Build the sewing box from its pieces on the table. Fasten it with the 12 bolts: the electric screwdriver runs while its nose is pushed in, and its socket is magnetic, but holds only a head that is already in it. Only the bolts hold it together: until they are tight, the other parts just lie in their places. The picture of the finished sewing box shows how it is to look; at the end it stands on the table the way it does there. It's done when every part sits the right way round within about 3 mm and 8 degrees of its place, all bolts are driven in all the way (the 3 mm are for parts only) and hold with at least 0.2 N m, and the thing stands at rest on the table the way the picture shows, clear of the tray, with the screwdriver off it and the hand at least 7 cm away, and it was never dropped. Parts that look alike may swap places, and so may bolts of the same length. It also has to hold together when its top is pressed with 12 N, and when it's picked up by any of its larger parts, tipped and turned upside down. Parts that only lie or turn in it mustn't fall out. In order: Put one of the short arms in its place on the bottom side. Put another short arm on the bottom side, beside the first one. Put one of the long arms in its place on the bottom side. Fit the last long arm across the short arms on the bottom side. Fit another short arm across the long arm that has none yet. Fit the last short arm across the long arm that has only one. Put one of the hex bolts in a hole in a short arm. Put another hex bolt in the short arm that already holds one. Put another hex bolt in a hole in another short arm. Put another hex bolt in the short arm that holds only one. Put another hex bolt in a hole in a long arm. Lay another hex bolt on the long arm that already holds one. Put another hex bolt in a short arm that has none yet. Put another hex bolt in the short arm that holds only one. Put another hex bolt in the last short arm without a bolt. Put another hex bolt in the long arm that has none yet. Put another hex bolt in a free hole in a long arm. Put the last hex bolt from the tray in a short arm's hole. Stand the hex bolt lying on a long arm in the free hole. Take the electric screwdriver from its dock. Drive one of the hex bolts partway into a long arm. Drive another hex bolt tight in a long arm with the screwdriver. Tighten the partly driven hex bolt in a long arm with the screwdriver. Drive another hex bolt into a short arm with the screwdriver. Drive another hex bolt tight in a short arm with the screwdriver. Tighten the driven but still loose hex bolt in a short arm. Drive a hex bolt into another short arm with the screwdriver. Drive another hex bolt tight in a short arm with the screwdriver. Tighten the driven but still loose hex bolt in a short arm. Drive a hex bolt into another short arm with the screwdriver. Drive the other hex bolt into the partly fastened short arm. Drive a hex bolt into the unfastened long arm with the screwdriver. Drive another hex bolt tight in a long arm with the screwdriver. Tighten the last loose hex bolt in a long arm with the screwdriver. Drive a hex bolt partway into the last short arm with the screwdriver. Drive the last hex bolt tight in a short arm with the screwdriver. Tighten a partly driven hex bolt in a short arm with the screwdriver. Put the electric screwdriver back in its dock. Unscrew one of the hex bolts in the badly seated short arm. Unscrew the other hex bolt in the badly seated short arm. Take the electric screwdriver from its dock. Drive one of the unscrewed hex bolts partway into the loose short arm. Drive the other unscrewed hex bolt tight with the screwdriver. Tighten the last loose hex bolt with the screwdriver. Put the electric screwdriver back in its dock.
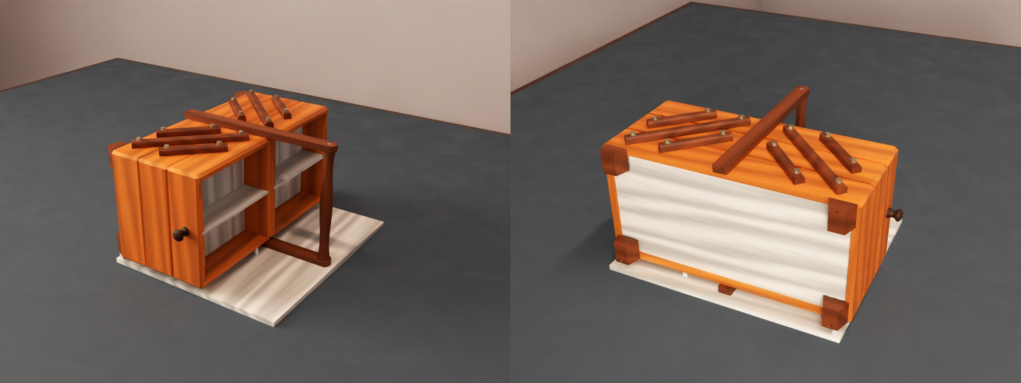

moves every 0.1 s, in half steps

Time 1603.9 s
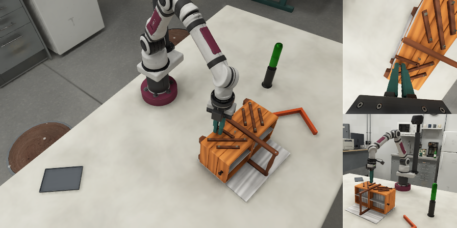C551 R531689382500600498592500460006

R501500502500418500500
R502500503500418500500
R504500502500418500500
R503500500502416499500
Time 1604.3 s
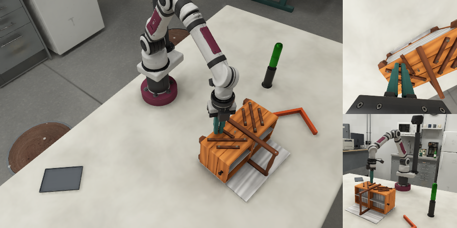C551 R530689382500600498598500521006

R503500500502416499500
R501500502500418500500
R501500502500418500500
R500500500500416500500
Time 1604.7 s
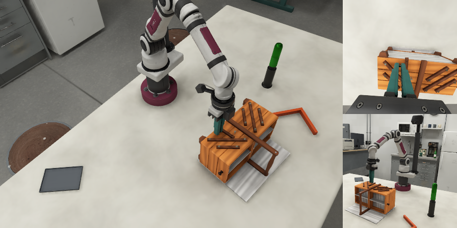C551 R530689382501600499568500574006

R502502499500418500500
R502500499500418500500
R500500500499416498500
R500500500499416498500
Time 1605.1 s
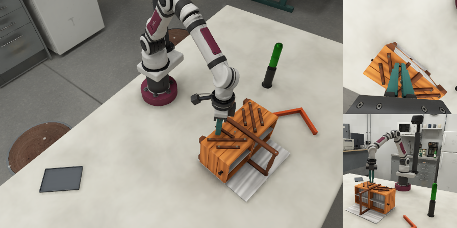C551 R530689382501600500512500599006

R500500500500418500500
R500500500500418500500
R500502500500416500500
R500502500500416500500
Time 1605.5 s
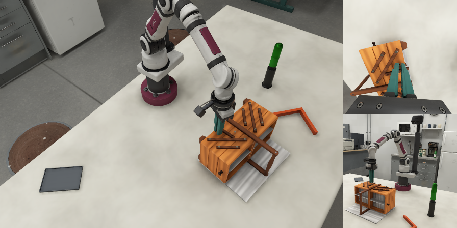C551 R530689382501600501452500588006

R500502500499418498500
R500502500499416498500
R500502500500416500500
R500502500500416500500
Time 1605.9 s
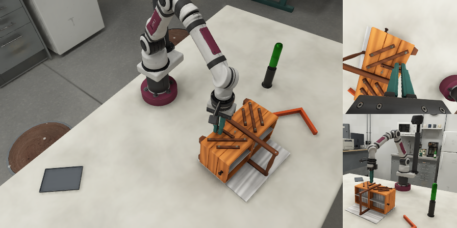C551 R530689381500600501413500550006

R502502499499426498500
R502502499499456498500
R500502500500484500500
hold
